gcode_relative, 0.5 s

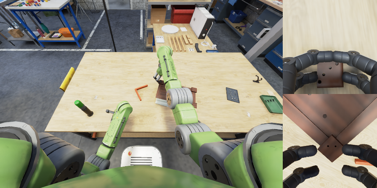R 647 -165 152, 2 -11 -99, -46 88 -11, 34, tips 18 -25 130, 18 25 130, -18 26 130, -18 -25 130. L 365 213 8, 7 44 -89, 99 -15 0, 0, tips 18 9 129, 18 -1 129, -18 -25 129, -18 27 130. Base. Camera 104 1 769, 55 0 -84, 1 -100 0

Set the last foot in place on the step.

T1 G91 G1 X-16.0 Y31.9 Z0.1 A11.7 B0.1 C1.5 S35.8
T1 M100 (thumb) 0.0 -1.1 0.0
T1 M100 (ring) 0.0 -1.6 0.1
T2 G91 G1 X2.9 Y-3.0 Z25.4 A-2.0 B-0.5 C-0.5 S0.5
T2 M100 (ring) 0.0 -0.9 0.0
